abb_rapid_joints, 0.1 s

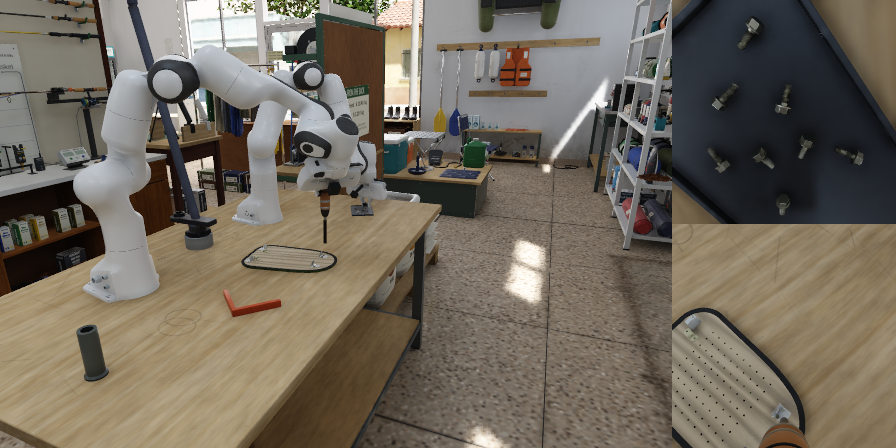R joints 17 23 20 106 30 66 62, 497 59 236, -45 38 -81, 66 75 -2, 33. L joints -37 24 -3 143 5 13 32, 407 659 25, 0 0 -100, -97 23 0, 11. Camera 1134 -1221 605, -40 86 -32, 91 42 -2
T_ROB_R: MoveAbsJ [16.9,22.6,19.7,106.1,30.5,65.6,61.7], vmax, fine, tool0;
T_ROB_R: g_MoveTo 32.8;
T_ROB_L: MoveAbsJ [-36.6,24.2,-3.0,143.0,5.4,13.1,32.0], vmax, fine, tool0;
T_ROB_L: g_MoveTo 10.5;

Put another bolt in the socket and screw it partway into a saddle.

T_ROB_R: MoveAbsJ [16.9,22.6,19.6,106.0,30.4,65.7,61.7], vmax, fine, tool0;
T_ROB_R: g_MoveTo 22.8;
T_ROB_L: MoveAbsJ [-37.3,24.9,-2.3,142.8,4.6,12.6,29.6], vmax, fine, tool0;
T_ROB_L: g_MoveTo 8.8;
